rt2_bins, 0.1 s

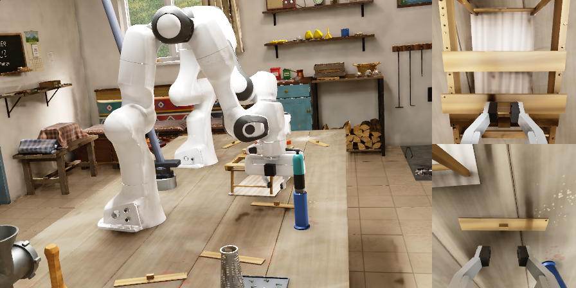R 482 -220 75, 0 0 -100, 98 -21 0, 36. L 404 76 143, -5 -34 -94, -99 15 0, 17. Camera 720 -1784 579, -26 94 -22, 97 24 -9

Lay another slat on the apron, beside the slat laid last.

0 128 128 128 128 128 128 141 128 128 127 128 128 128 255
